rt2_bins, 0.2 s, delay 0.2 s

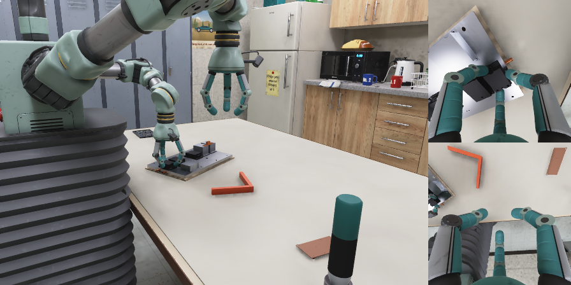R 414 -302 285, 0 0 -100, -58 -82 0, 49, tips 0 -33 147, 29 16 146, -28 16 146. L 390 51 36, -1 -1 -100, -92 -40 1, 41, tips 0 20 146, 28 -15 146, -29 -16 146. Base. Camera -10 -979 421, 48 83 -27, 87 -50 1

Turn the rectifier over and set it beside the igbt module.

0 128 128 128 128 128 128 166 128 128 128 128 128 128 128 128 128 128 128 128 128 128 128 132 128 135 128 134 124 128 123 124 128 128 128 128
